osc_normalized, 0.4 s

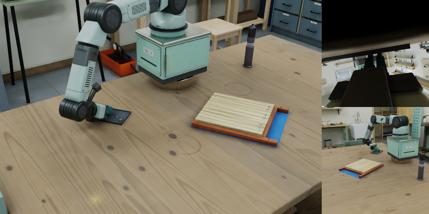R 85 -385 21, -44 77 -47, -87 -50 0, 11. Camera 1258 -960 778, -71 50 -50, 58 82 0

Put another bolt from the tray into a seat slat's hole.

[0.005, -0.003, -0.006, 0.000, 0.000, 0.000, 1.00]
